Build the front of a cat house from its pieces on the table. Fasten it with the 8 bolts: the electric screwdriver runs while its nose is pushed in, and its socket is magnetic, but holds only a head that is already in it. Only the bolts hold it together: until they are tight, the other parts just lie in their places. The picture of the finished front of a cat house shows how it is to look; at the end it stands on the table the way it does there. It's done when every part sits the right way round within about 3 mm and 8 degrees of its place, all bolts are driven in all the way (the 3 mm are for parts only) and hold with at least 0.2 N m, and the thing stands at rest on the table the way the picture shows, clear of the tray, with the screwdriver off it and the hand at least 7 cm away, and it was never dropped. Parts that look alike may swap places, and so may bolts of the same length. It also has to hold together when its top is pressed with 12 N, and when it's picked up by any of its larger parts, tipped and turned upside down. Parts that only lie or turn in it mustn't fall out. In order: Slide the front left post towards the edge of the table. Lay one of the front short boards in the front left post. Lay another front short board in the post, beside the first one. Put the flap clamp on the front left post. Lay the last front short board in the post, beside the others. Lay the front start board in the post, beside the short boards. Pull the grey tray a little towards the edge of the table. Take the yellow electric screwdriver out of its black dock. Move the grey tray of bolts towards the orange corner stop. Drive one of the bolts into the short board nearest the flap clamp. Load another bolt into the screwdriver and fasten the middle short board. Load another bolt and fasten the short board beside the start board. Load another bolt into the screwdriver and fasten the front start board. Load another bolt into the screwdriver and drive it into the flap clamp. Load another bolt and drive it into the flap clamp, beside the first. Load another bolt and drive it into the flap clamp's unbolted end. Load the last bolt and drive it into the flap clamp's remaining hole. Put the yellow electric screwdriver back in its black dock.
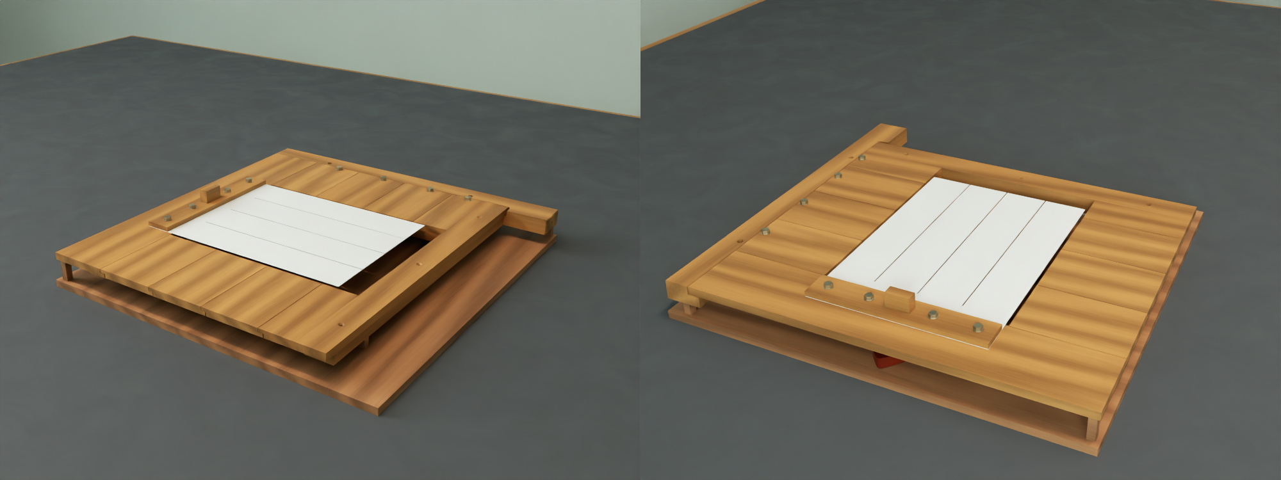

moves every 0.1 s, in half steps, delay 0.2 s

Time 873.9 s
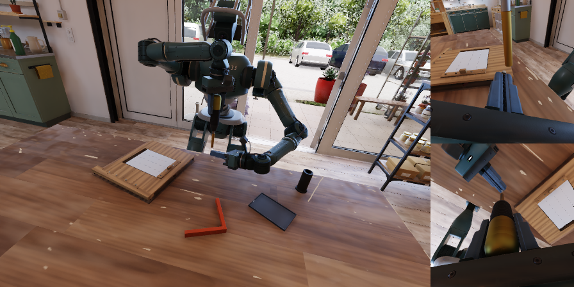C531 R504570427500600500415500447036e437528458 L504615421413517547550530581001e602598452

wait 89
R500498491
R501500483
R501502485
R501502494 L500498500
R501504498 L500498500
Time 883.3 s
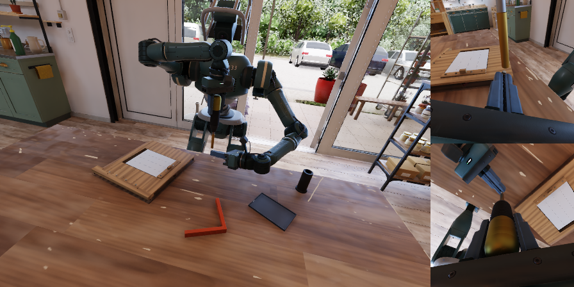C531 R504571425500600500415500447036e438528458 L504615421413517547550530581001e602598452

R502506501
R503506504
hold
R502502505
